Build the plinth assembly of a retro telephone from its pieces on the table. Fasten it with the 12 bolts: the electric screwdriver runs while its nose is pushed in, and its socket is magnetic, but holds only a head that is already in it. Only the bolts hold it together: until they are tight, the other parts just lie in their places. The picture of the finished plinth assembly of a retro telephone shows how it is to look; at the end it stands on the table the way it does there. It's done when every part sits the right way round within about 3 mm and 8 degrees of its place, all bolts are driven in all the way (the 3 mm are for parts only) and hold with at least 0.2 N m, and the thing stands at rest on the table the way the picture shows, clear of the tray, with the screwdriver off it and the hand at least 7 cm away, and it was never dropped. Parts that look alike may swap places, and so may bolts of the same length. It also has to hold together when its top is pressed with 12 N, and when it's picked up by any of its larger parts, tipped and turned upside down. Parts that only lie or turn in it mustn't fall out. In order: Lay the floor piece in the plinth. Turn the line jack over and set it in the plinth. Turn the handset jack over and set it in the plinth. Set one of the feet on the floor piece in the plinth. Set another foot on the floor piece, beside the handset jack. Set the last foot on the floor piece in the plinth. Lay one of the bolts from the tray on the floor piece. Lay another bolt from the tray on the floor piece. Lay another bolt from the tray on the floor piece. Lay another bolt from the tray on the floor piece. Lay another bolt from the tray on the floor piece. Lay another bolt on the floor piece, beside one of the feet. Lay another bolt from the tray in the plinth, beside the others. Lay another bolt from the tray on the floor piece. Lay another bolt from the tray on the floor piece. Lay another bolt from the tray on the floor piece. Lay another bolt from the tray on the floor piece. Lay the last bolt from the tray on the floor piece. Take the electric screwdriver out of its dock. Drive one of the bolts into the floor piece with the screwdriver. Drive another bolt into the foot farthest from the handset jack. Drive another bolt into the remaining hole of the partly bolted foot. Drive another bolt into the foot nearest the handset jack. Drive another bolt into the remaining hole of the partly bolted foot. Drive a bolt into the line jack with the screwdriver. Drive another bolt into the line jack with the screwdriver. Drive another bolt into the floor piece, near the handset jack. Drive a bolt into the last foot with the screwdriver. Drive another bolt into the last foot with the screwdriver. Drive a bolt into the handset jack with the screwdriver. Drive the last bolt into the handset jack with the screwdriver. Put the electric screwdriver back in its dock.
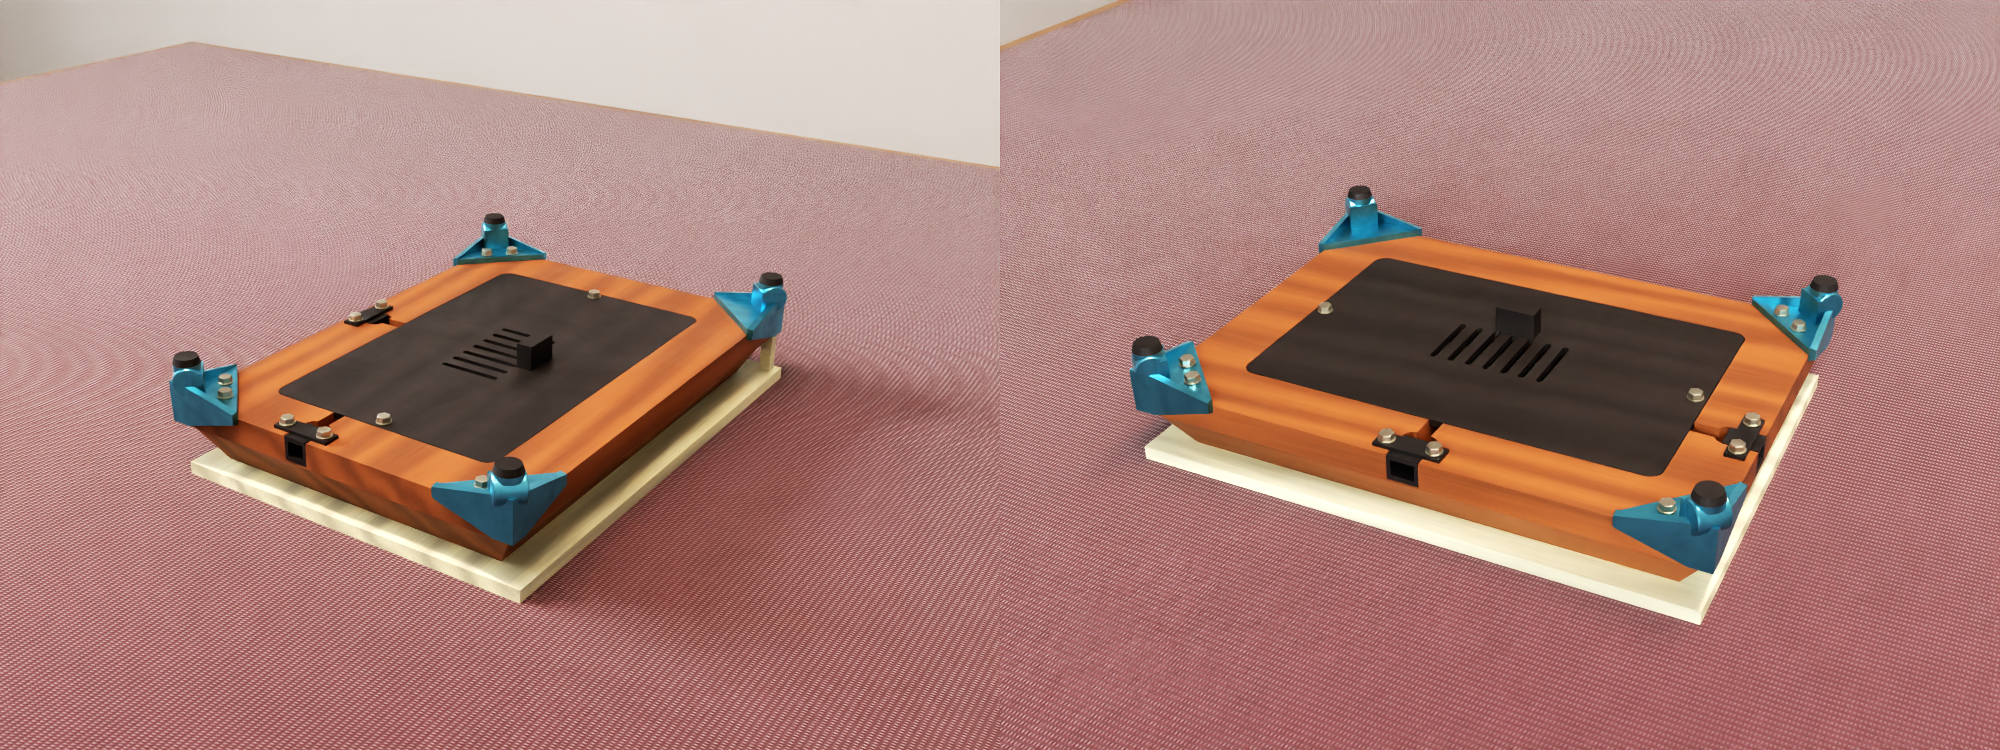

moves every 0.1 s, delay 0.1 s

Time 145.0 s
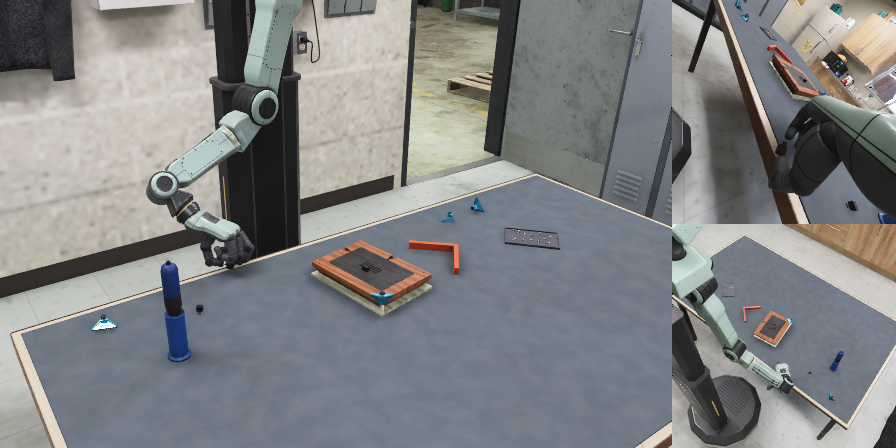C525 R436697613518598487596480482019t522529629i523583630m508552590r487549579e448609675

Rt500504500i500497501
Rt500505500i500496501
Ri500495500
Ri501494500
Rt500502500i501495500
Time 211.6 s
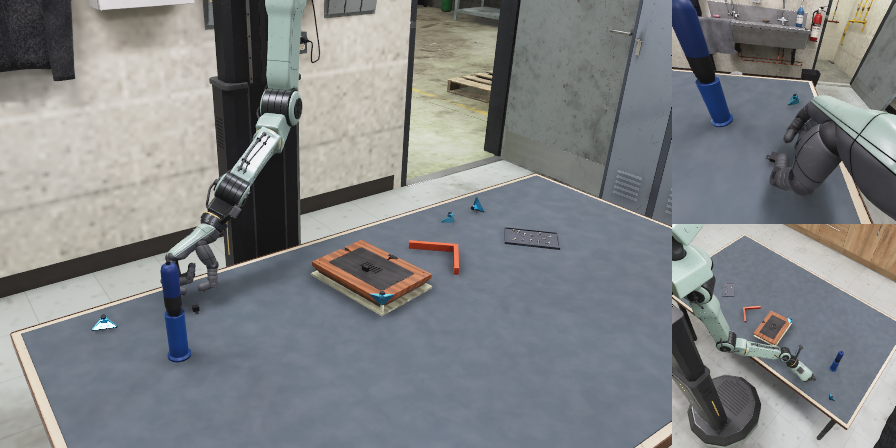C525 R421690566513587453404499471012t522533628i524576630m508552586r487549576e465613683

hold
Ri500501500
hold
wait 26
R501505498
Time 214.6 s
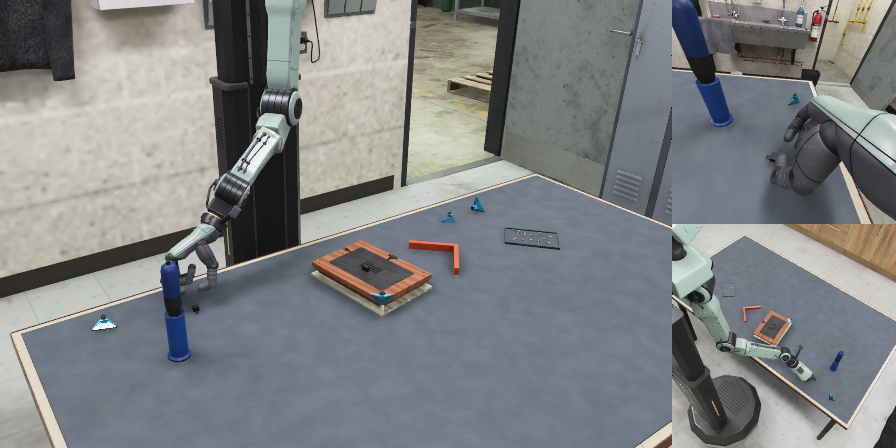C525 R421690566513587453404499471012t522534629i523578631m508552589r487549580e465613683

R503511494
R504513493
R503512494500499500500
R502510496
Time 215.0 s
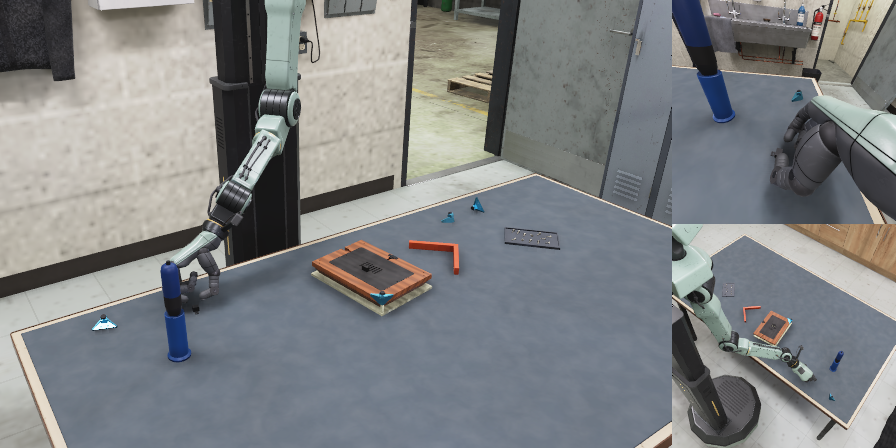C525 R422694564514587453404499471012t522534629i523578631m508552589r487549580e464612680

R501508498
R500506499
R500506499
R500505499
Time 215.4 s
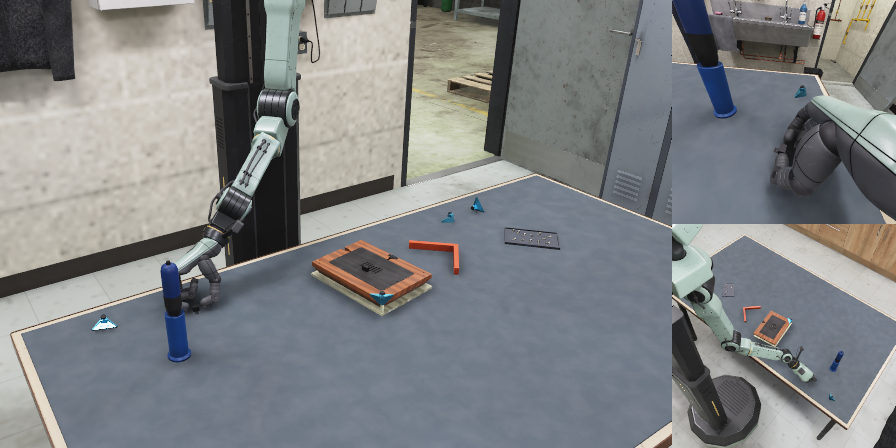C525 R422698563514587453405499470012t522534629i523578631m508552589r487549580e463612677

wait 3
Rt500501500
hold
Rt500502500i500498500
Rt500505500i500495500
Rt500504500i501495500
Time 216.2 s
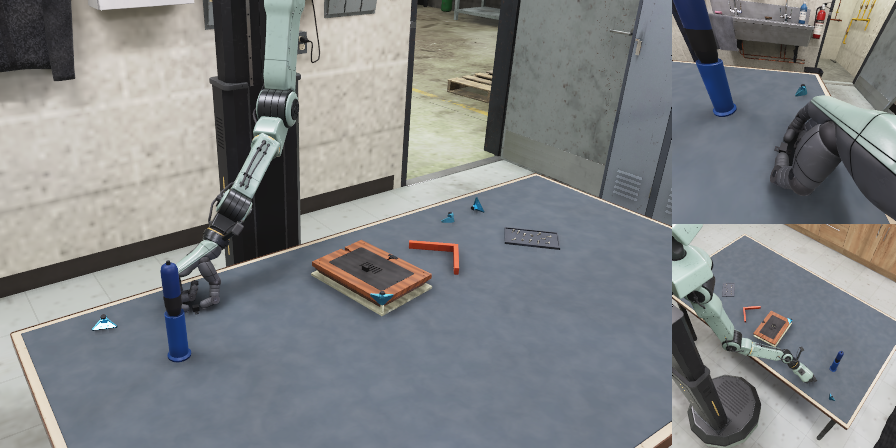C525 R423699563514587453405499470010t522536629i523577631m508552589r487549580e463611676

Ri501494500
Ri501495500
Rt500501500i501495500
Rt500497500i500499500
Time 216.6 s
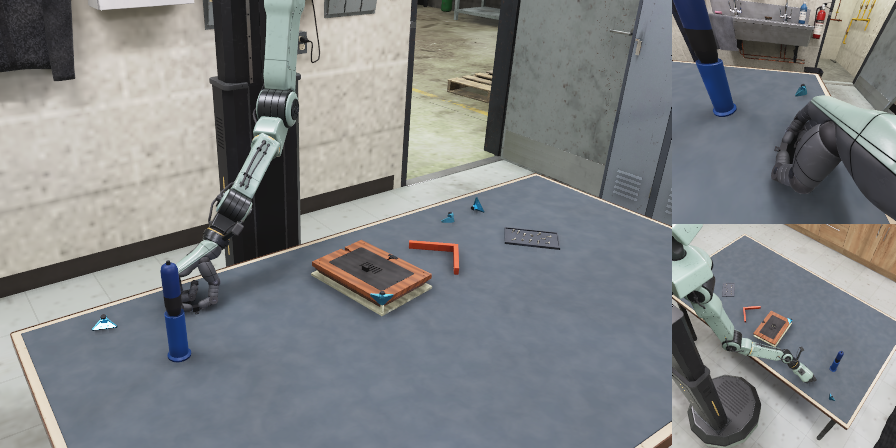C525 R423699563514587453405499470003t522539629i525570631m508552589r487549580e463611676

Rt500500499i500498499m500500499r500500499
Rt500503498i500496497m500500496r500500496
hold
Rt500504498i501495498m500500496r500500496
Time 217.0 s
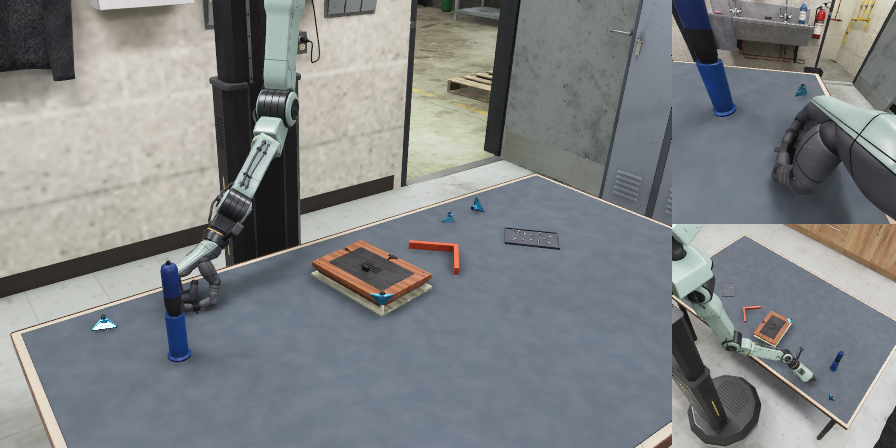C525 R423699563514587453405499470003t522539628i524568630m508552587r487549577e463611676

Rm500500496r500500497
Rm500500496r500500497
Rm500500496r500501497
Rt501504499m500500496r500501497
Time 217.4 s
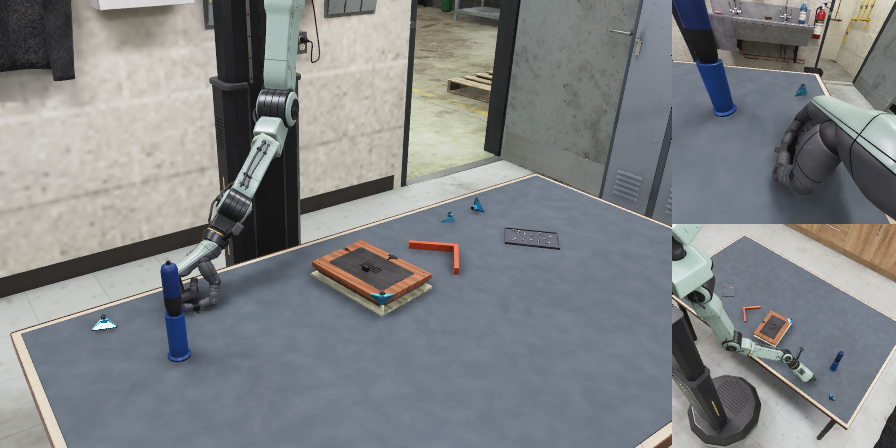C525 R423699563514587453405499470002t522539628i525568630m508552582r487549573e463611676

Rm500500496r500501497
Rr500501497
Rm500501498
Rr499501498
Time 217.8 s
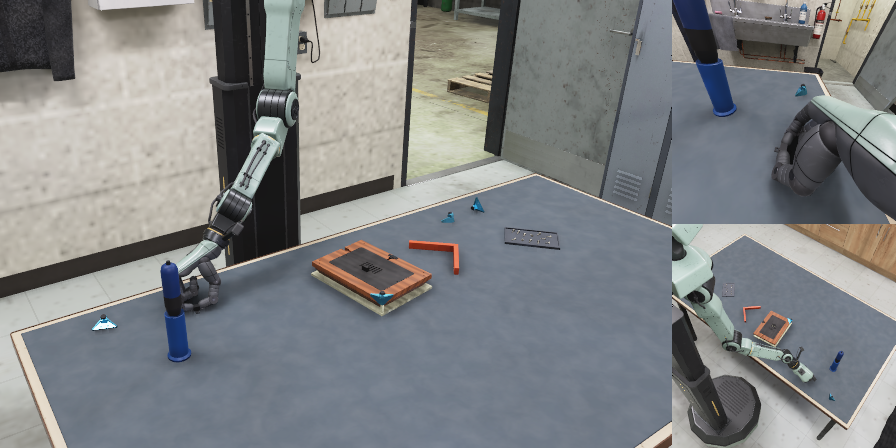C525 R423699563514587453405499470002t522539628i525568630m508553577r487550568e463611676

Rm500501499
Rm500501499r500501499
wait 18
R500499500
R500496500i500497498
R500493499500500501500m500500501r500500501
R500491499501499502500i500497499
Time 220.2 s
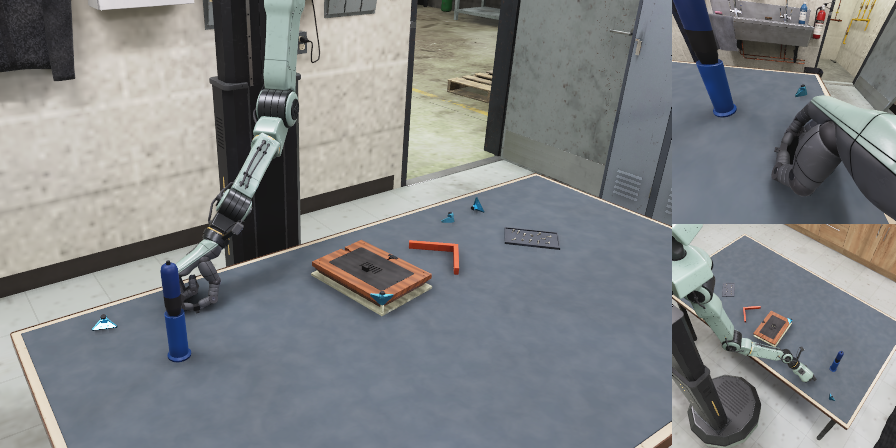C525 R423698563514587453405499470003t522539628i525568630m508554576r486552567e463612676

R501490500502497504500t500503499m500499502
R501490499504494508500r500499501
R500492499507491511500
R500493498508490512500r500499501
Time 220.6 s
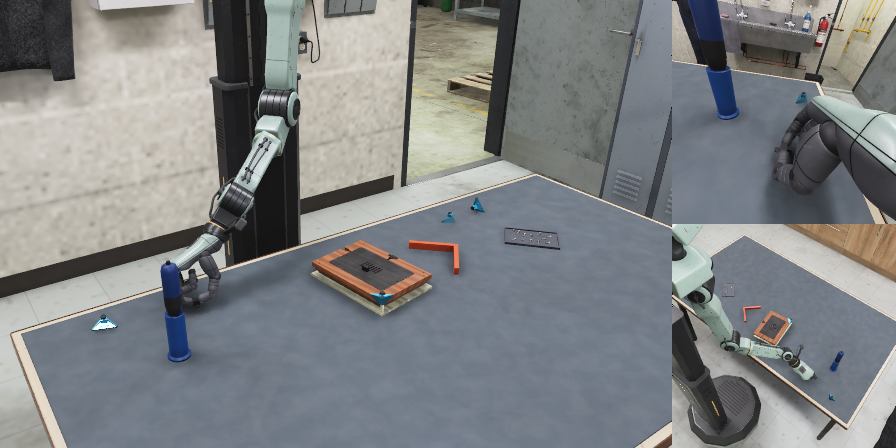C525 R423694562510590457406494466003t522539628i524568631m508553577r486551568e464612678

R501494498507490512500m500500501
R501495498507490513500r500500501
R501496499508490513500
R500497499508490512500
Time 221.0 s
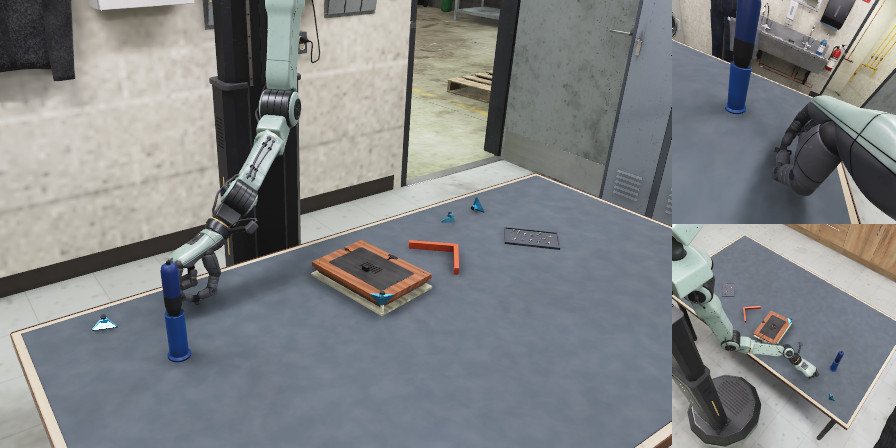C525 R423692562498595468415481450003t522539628i524568631m508553578r486551569e465612677

R500497499507490512500
R501498499507490513500
R502498499507490513500
R502499499508490513500
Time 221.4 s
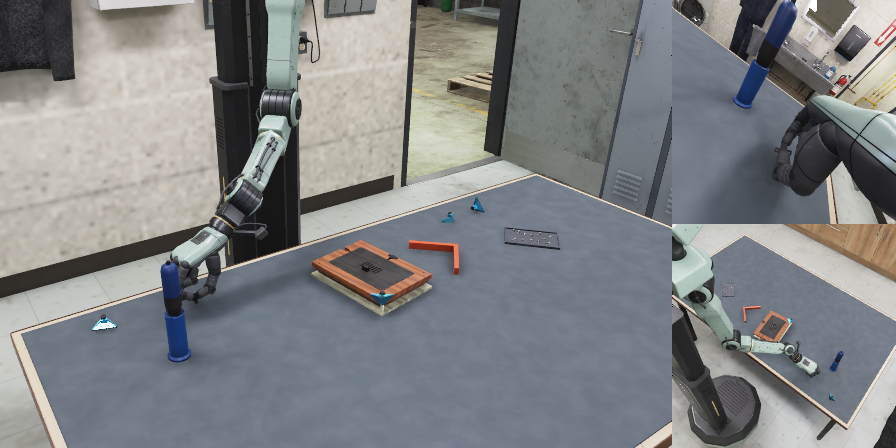C525 R422691562483596478429473435003t522539628i524568631m508553578r486551570e465612676

R502499499508490513500
R501499499507490512500
R501499499507490512500
R502499499508490512500
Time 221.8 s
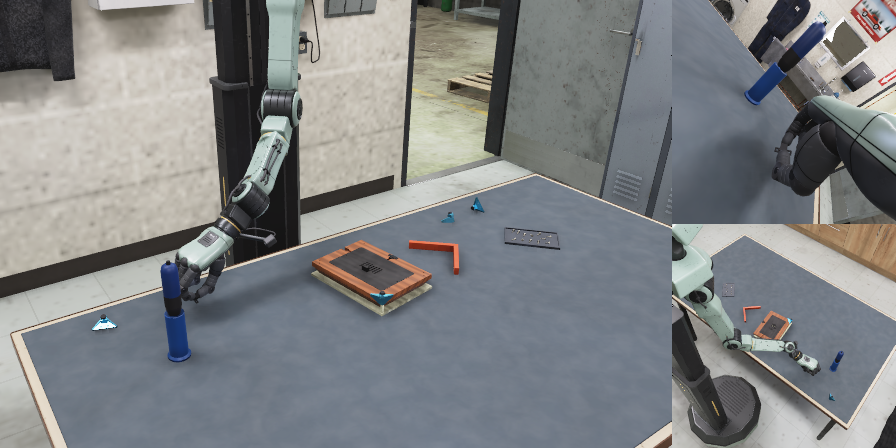C525 R422690562467593485446469422003t522539628i524568631m508553578r486551570e466611675

R502499498508490513500t501502500
R501500498507490513500
R501501499507490512500
R502501500508490512500t500503499
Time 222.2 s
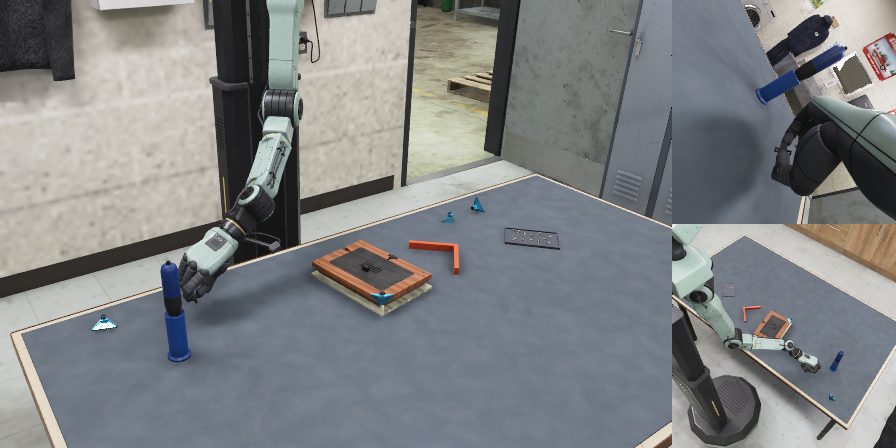C525 R422690562451587490465470412003t523538629i524568631m508553578r486551570e466611674

R502501500508490513500
R501502500507490513500
R501503500507490512500
R501503500508489512500
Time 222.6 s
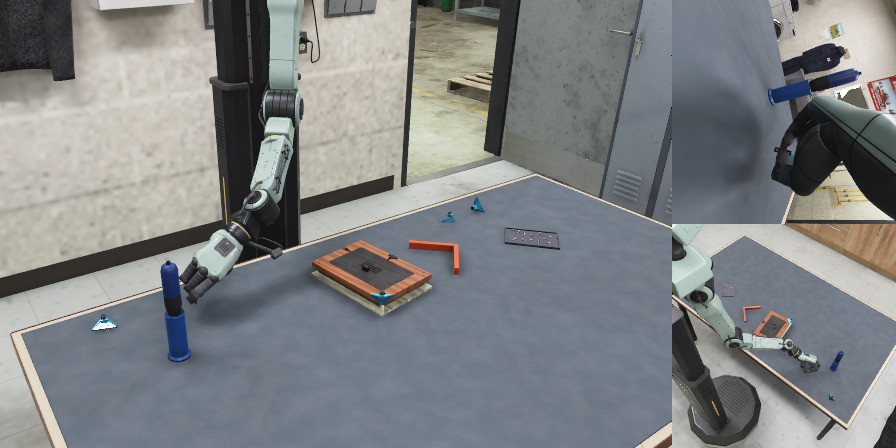C525 R422690562436577491484476404003t522538629i524568631m508553578r486551570e467611673

R501503500508490513500
R501505500507491512500
R501507500506491510500
R501508500504493507500
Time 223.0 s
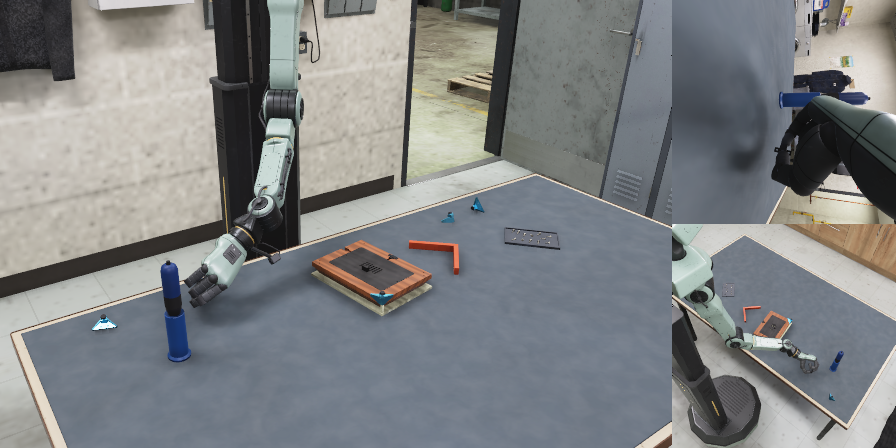C525 R422692562424565489503486401003t522538629i524568631m508553578r486551570e467611672

R500508500503496504500
R500507500
R500506500500500501500
hold
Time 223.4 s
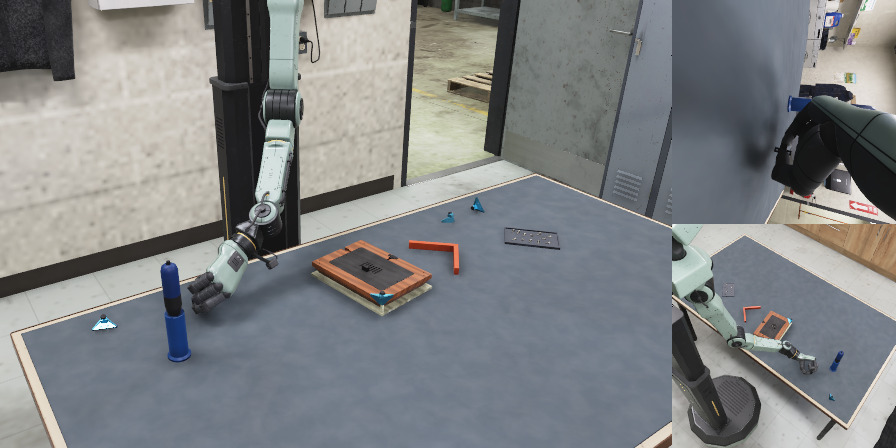C525 R422695562421559486511491401003t522538629i524568631m508553578r486551570e467610670

R500501500
hold
hold
hold
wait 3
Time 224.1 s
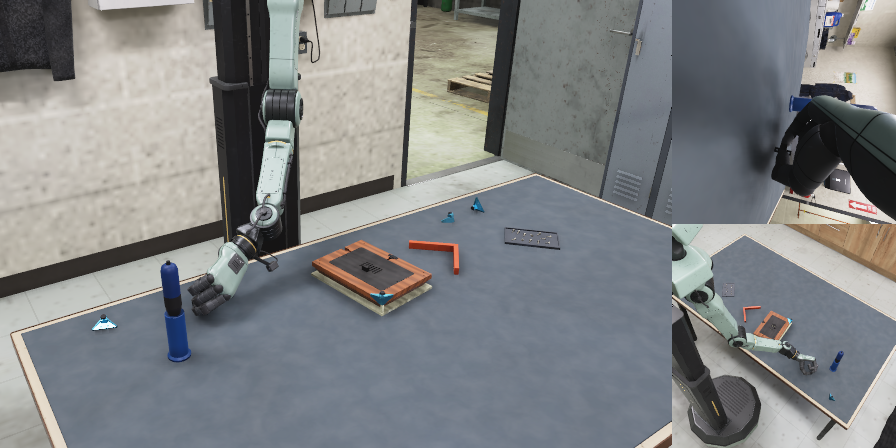C525 R422696562420559486511491401003t522538629i524568631m508553578r486551570e467610669

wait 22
Ri500498499
Rt500501500i500499500
Rt500499500i500501500
hold
Rt500499500
Rt500499500i500501500
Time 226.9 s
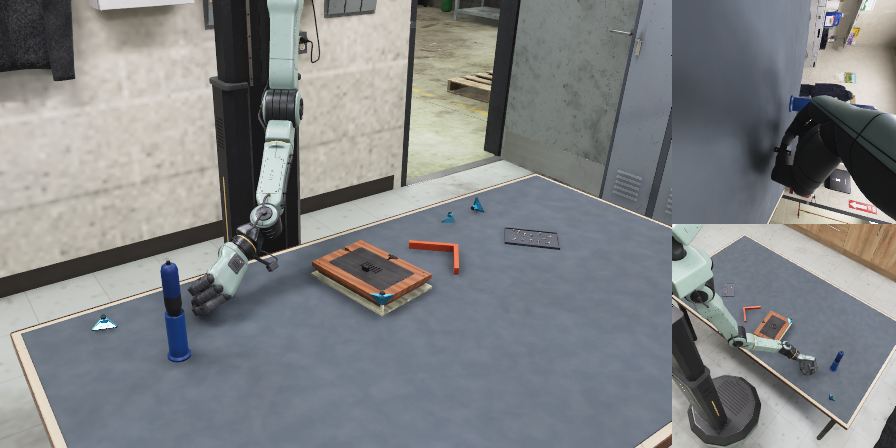C525 R422696562420559486511491401005t522537629i524569631m508553578r486551570e467610669

Rt500496500i499503500
Rt500494500i499509499m500499503r500499503
Rt500496500m500499507r500499506
Rt500499500m500500507r500499506
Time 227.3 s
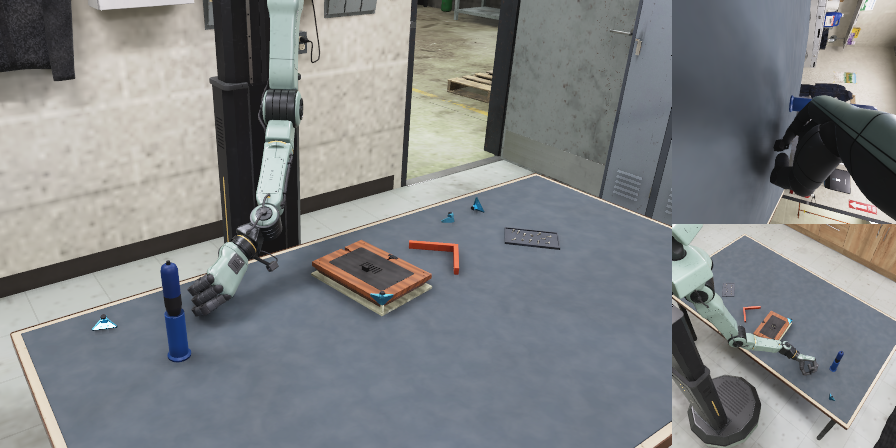C525 R422696562420559486511491401011t522533629i524573631m508553579r486550571e467610669

Rt500502500m500500506r500499506
R502496501t500503500m499500504
R504492501
R507488502m500500502r500500501
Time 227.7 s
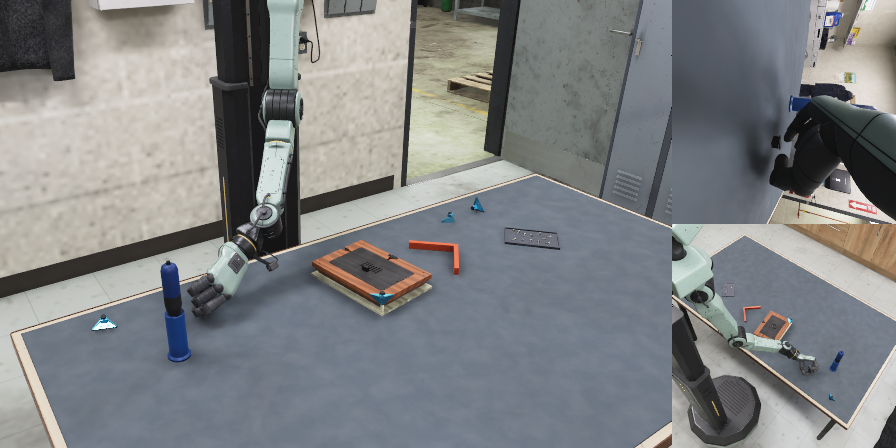C525 R422695562420559486511491401013t522533629i523578630m508552588r487549578e467610670

R508486501
R507485501
R507487501
R504493501
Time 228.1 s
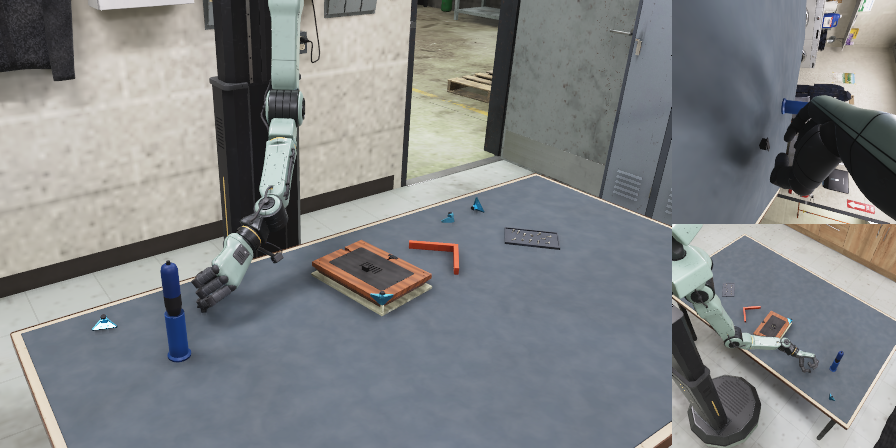C525 R426690562420559486511491401011t522535629i523578630m508552590r487549579e468611675

R501498501
hold
hold
hold
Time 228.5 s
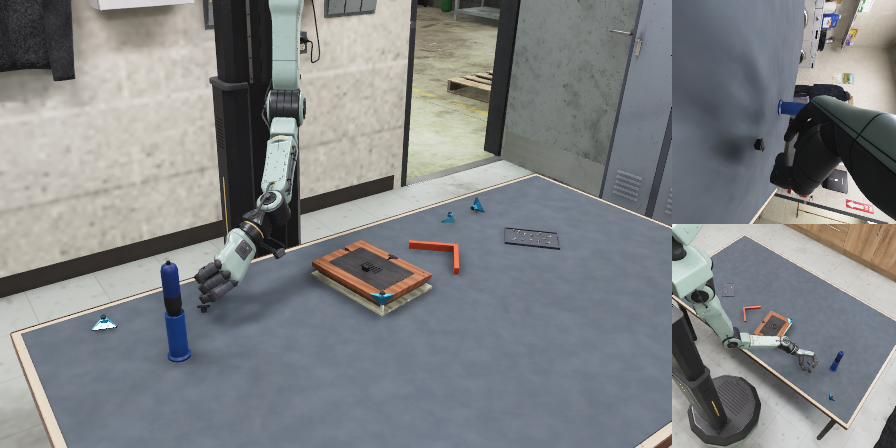C525 R427688563420559486511491401011t522535629i523578630m508552590r487549579e469612676

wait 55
Rt500499500i500501501
R500498500499502499500t500495500i499504501
R500495500498505497500i499504500
R499493499496509494500
R499494499494512492500
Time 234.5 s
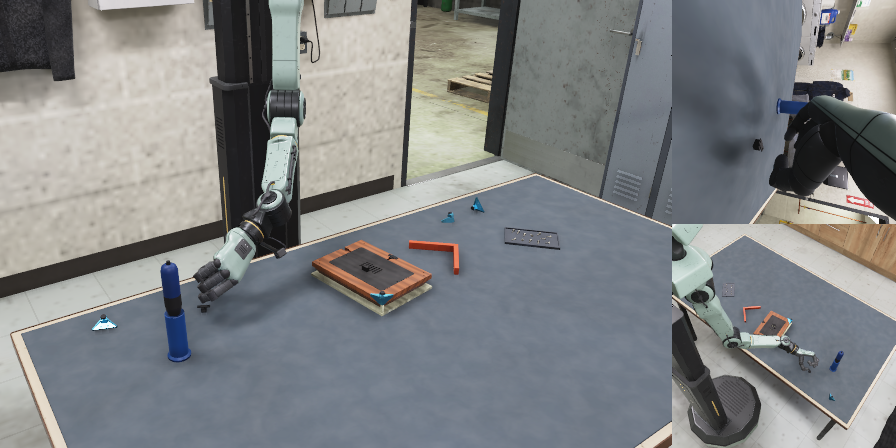C525 R427687563421560488507489401017t522531629i523582631m508552590r487549579e469612676

R500495499493514492500i500501500
R500497500494514492500
R500497500494514492500
R500497500493514492500
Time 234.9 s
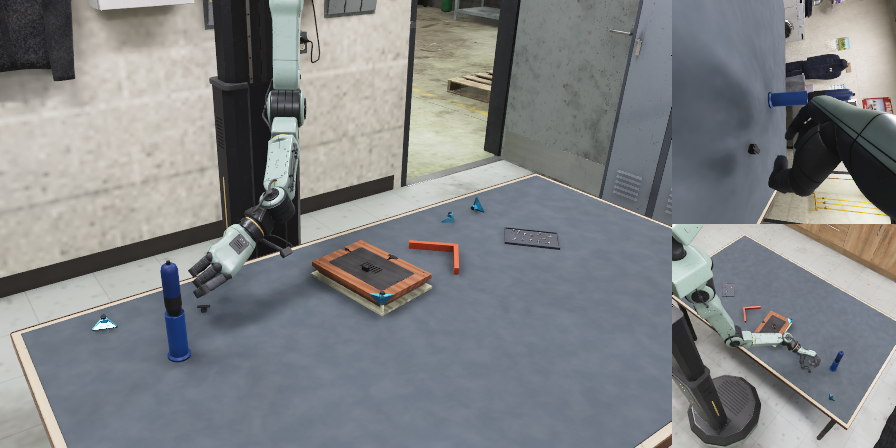C525 R427685563428569497486480403018t522530629i523583630m508552590r487549579e469611673

R500497500493514491500
R499497500494514491500
R499498499494514492500
R500499500494514492500
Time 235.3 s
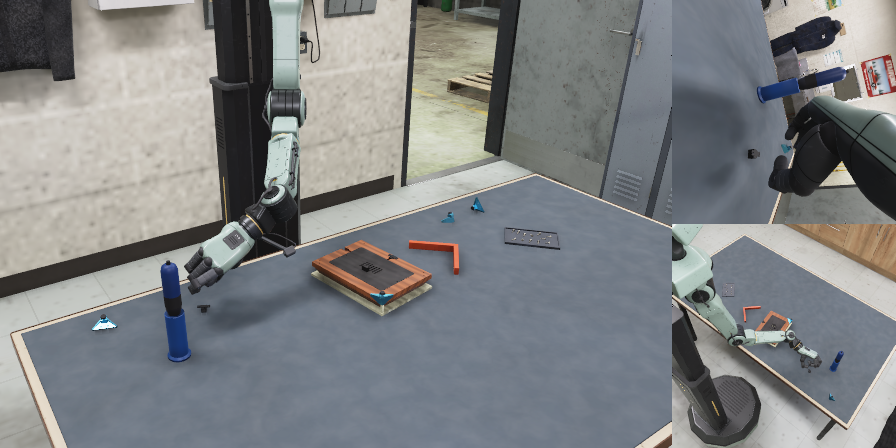C525 R427684563438578504462474411019t522530629i523583630m508552590r487549579e470610669

R500499500494514492500
R499498500494514492500
R499499501494514491500
R499499500493514491500
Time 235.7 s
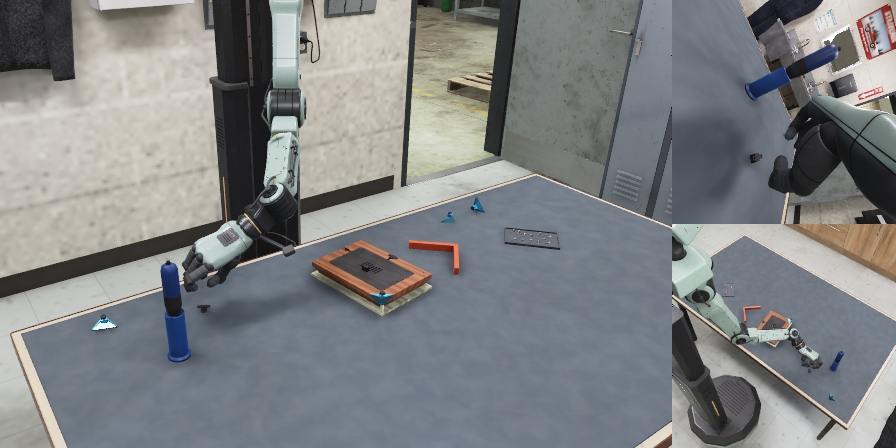C525 R427684563450586508441472424019t522530629i523583630m508552590r487549579e470609665

R498499500493514492500
R499500501494514492500
R499500501494514491500
R499500501494514491500
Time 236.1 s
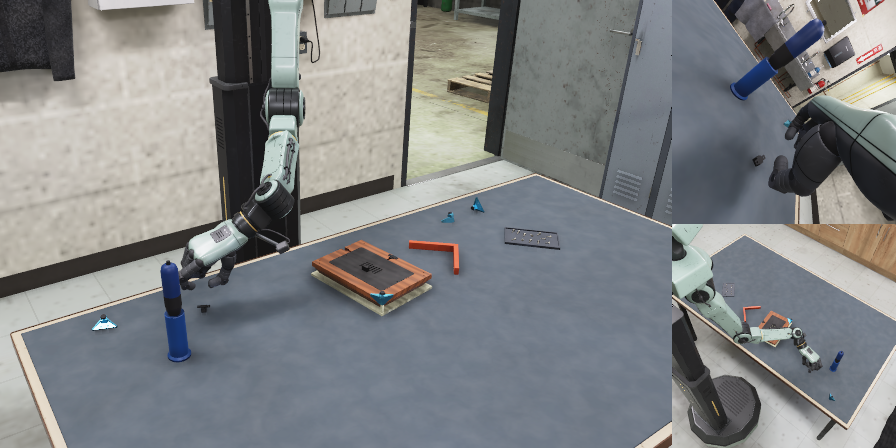C525 R427684563463593508423474442019t522530629i523583630m508552590r487549579e469607662

R499501501494514492500
R499502501494514492500
R499502501494514492500
R499502501494514491500
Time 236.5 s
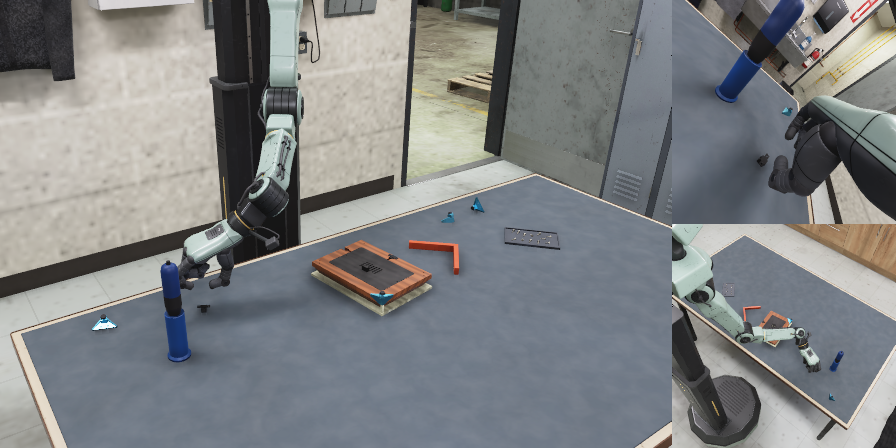C525 R427684563477597504409481462019t522530629i523583630m508552590r487549579e468606659

R499502502493514491500
R499503503493514492500
R500505502495511493500
R500505501497508495500
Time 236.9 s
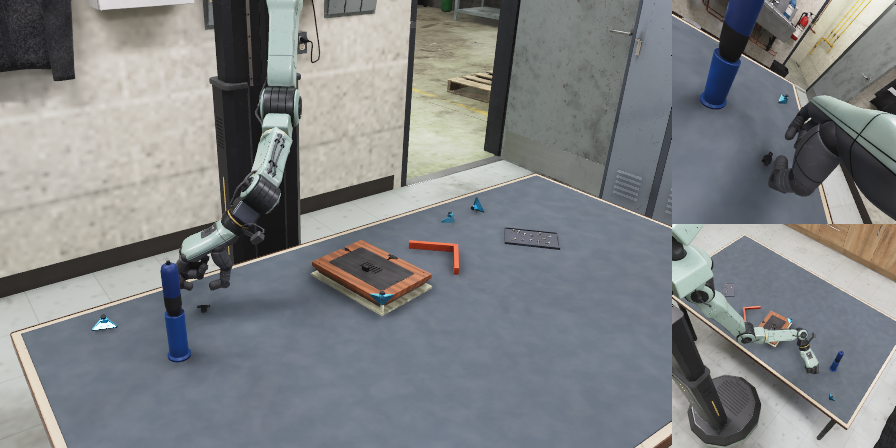C525 R427685564490600497402490485019t522530629i523583630m508552590r487549579e467606657

R499504500498506497500
hold
R500500500
hold
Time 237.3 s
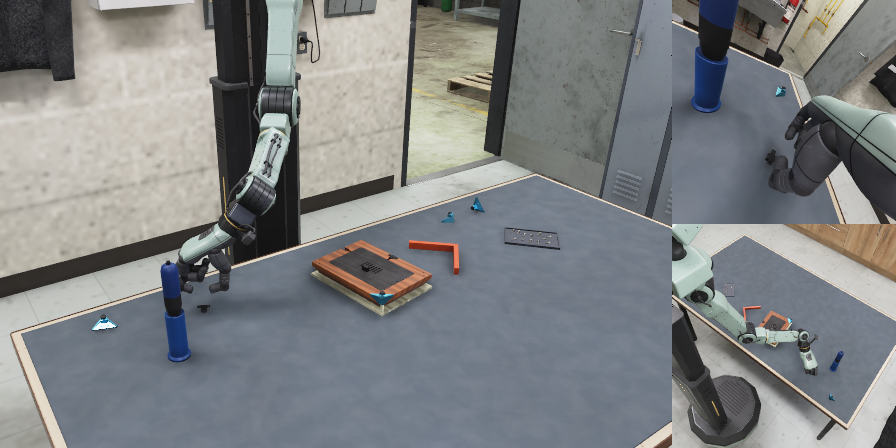C525 R427687564495600494400495494019t522530629i523583630m508552590r487549579e466605656

hold
hold
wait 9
R500501500
R500508500
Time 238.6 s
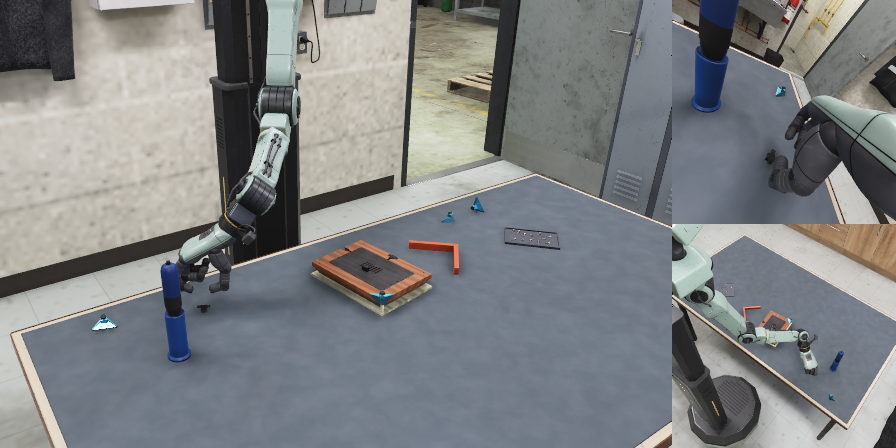C525 R427687564495600495400495494019t522530629i523583630m508552590r487549579e466605656

R500515500
R500516499500501499500
R501515499
R501511499
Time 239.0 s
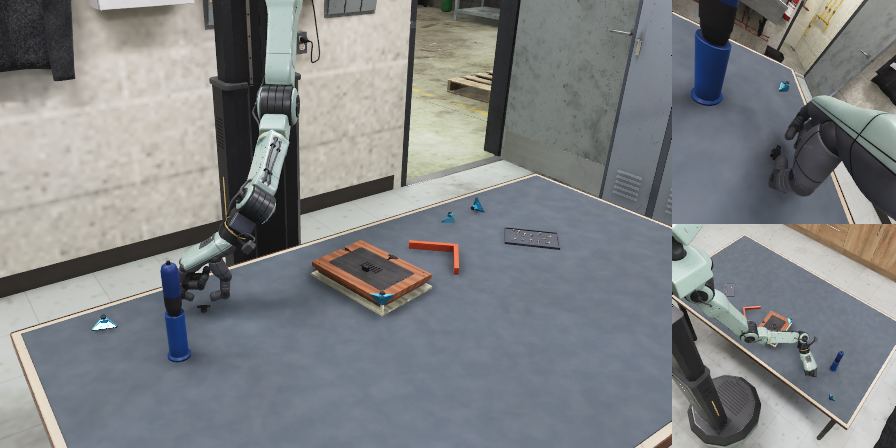C525 R427693563496600495400496494019t522530629i523583630m508552590r487549579e466604653

R500508500
R500506500
R500506500
hold
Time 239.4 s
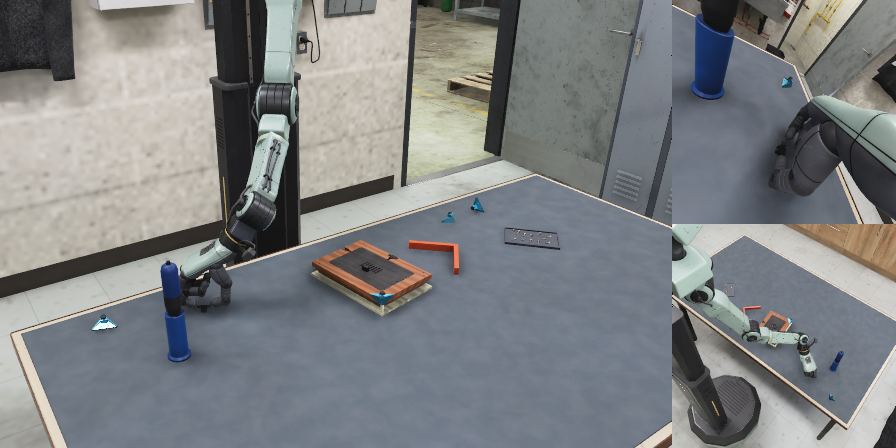C525 R427697563496600495400496494019t522530629i523583630m508552590r487549579e465602650

hold
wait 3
Rt500503500i500497500
Rt500505500i500495500
Ri501495500
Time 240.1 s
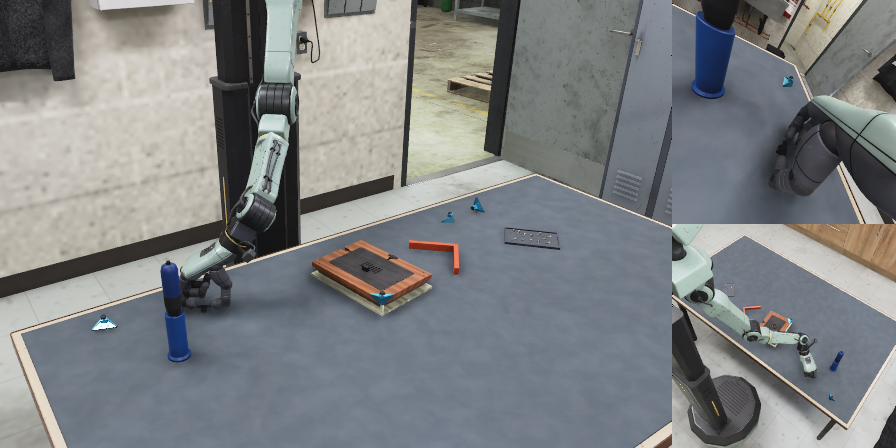C525 R427697563496600495400496494018t522531629i523582630m508552590r487549579e465602649

Ri501495500
Ri501495500
Rt500498499i500499499
Rt500500498i500498498m500500497r500500498
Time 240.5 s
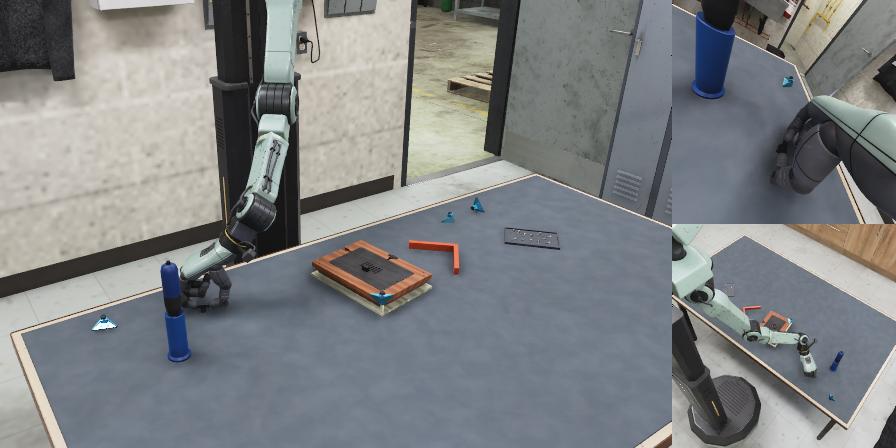C525 R427697563496600495400496494011t522534629i524577631m508552590r487549579e465602649

Rm500499496r500500496
Rt500503499i500497499m500500496
Rm500500496r500500497
Rt500502500m500500496r500500497
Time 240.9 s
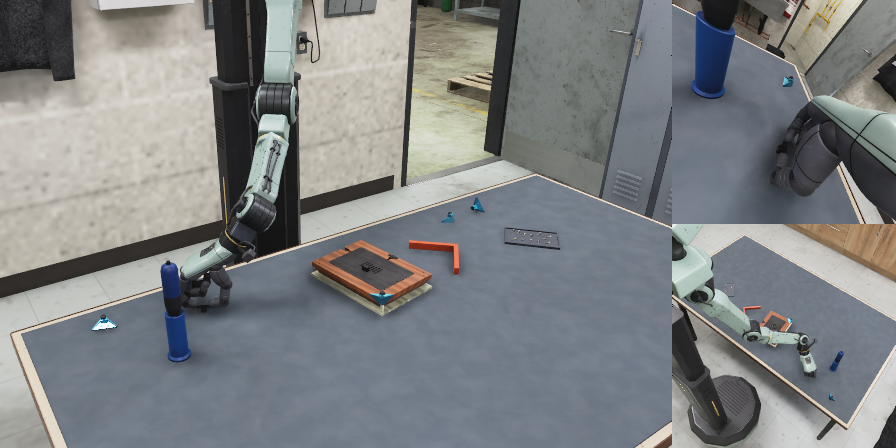C525 R427697563496600495400496494010t522535627i524576629m508552586r487549576e465602649

Ri500497499m500500496r500500497
Rm500500496r500501497
Rr500501497
Rm500501498
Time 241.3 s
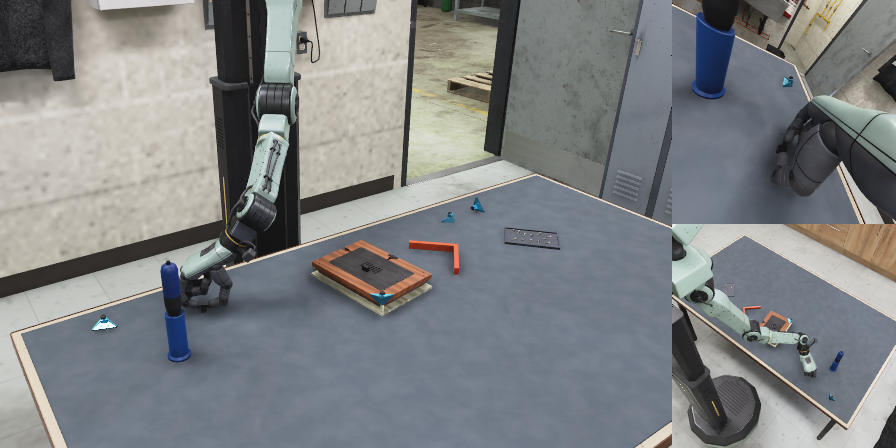C525 R427697563496600495400496494009t522536628i524576630m508552581r487549572e465602650

Rm500501498r500501498
hold
hold
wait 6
R500499500
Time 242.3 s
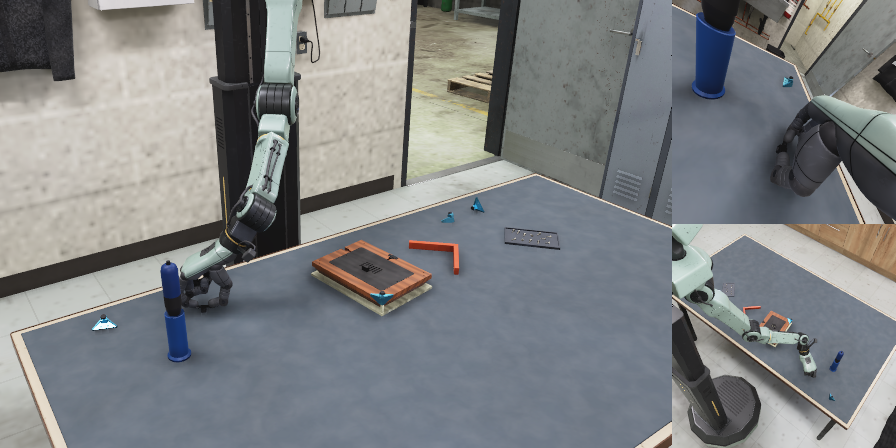C525 R427697563496600495400496494010t522536628i524576630m508553578r487551569e465602650

R499495501
R500489501500499500500i500496499
R502485501499497500500t500502499
R506484504500493500500
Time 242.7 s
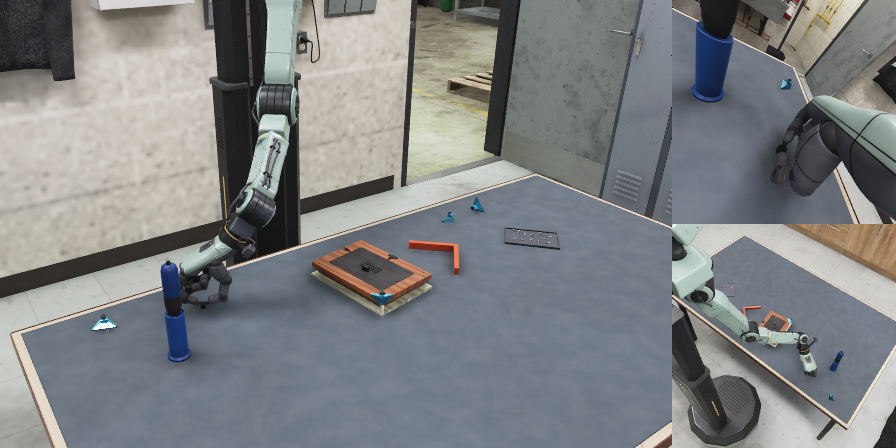C525 R427694563496600494400496493010t522536628i524575630m508553578r487551569e466603652

R510485506500488500500
R512487508500484500500t500502499
R512489510500482500500
R512491510500482500500
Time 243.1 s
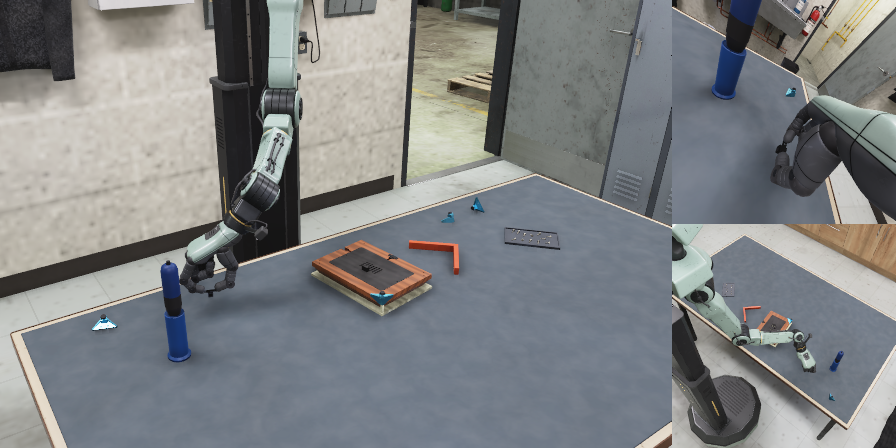C525 R432688566497600494404496474009t522536628i524575630m508553578r487551569e467608664

R513493510500482500500
R513494510499481500500
R514495510499481499500
R514495510500482499500
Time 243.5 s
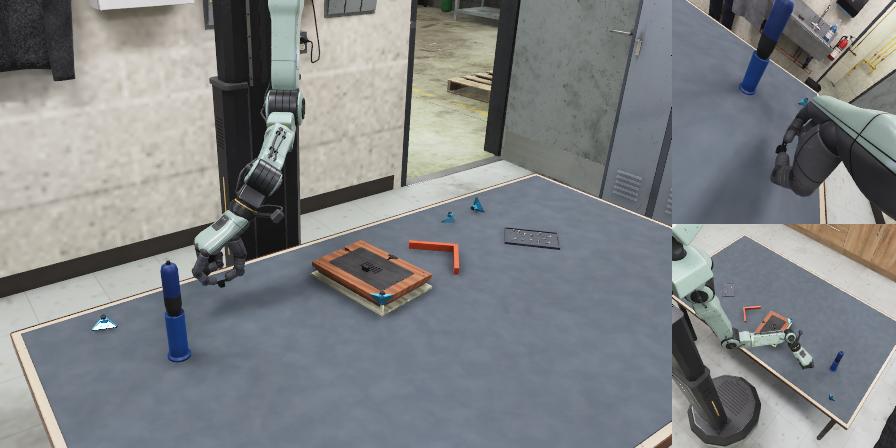C525 R438684571499600493415495448009t522536628i524575630m508553578r487551569e468612678

R514495510500482500500
R513496510500482500500
R513496510500482499500
R513496510500482499500
